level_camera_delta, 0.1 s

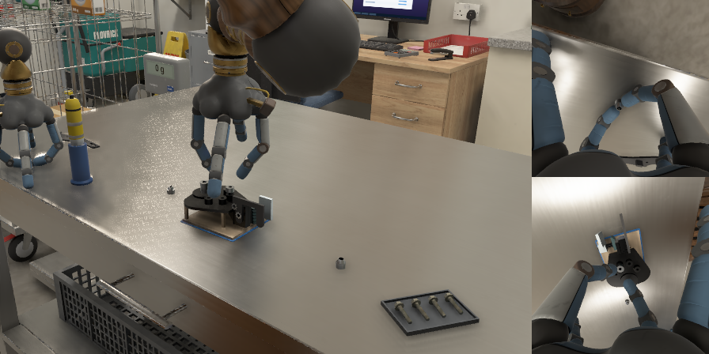R -64 383 988, -2 100 0, -99 -2 12, 24, tips 0 -22 179, 146 0 158, 0 22 179, -146 0 158. L -557 490 1267, 0 100 0, -94 0 -34, 13, tips 0 16 161, 139 0 163, 0 -16 161, -141 0 162. Base. Camera 488, 0 37 93, 100 -1 0

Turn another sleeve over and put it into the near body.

R500499500500500500499t500501500i500500500m500500500r500500500 L499504499500500500499t500501501i495500504m500500500r504500503 B500500500
